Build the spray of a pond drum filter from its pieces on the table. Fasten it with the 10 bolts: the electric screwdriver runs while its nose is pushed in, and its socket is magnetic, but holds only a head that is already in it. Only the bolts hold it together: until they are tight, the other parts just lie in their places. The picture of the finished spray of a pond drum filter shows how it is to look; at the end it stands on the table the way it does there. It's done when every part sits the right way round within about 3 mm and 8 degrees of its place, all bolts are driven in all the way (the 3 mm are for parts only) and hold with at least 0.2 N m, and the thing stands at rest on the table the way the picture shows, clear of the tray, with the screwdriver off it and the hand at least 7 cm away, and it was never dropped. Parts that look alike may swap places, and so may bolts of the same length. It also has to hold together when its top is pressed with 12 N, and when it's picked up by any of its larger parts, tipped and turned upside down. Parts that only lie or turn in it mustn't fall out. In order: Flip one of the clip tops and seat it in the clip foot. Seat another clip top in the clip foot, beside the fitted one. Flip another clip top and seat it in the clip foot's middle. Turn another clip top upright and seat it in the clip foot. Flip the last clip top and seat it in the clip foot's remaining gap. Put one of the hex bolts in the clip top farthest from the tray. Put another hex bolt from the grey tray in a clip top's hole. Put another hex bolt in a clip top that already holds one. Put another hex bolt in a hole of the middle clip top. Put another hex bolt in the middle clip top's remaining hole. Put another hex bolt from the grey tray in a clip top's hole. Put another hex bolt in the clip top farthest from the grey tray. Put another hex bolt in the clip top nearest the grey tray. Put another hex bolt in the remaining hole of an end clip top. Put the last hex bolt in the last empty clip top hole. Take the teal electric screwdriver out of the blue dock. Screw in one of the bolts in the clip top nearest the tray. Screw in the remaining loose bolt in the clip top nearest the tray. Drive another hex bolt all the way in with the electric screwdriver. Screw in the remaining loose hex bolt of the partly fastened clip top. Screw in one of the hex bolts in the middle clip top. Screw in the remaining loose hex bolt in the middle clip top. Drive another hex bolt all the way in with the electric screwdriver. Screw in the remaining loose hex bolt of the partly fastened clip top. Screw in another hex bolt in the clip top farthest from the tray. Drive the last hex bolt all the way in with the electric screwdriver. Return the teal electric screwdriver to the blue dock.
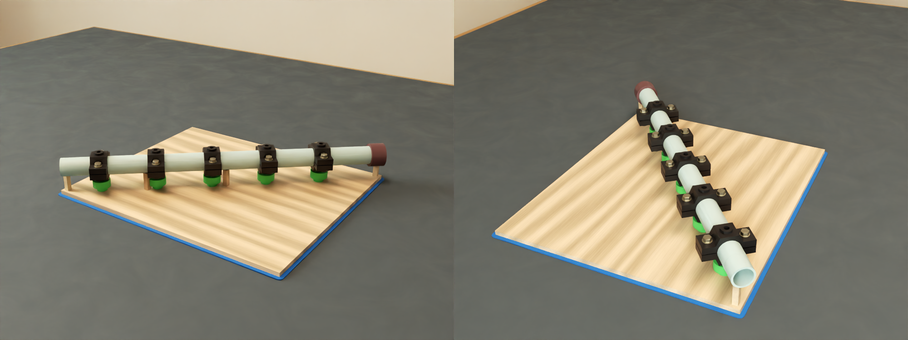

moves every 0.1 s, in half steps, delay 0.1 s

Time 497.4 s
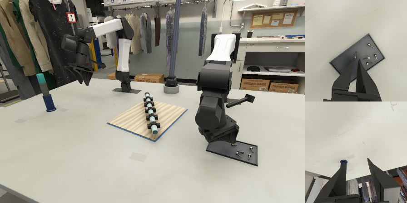C524 R403566464471589465577500436061 L564590361532595508524501403013

hold
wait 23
L502502499
L505506497497498499500
L506512499497496499500
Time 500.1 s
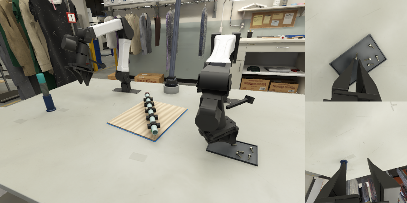C524 R403566464471589465577500436061 L565591362532594509524501403013

L506518499
L503518501502498499500
L501514502
L504512498
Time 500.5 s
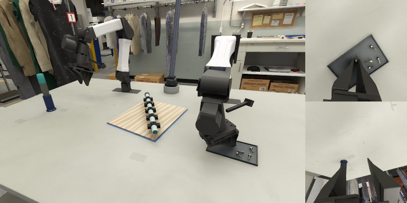C524 R403566464471589465577500436061 L565594362532594509525501403013

L504508498
L501506502500500500500
L503508501500500500487
L504508500
hold
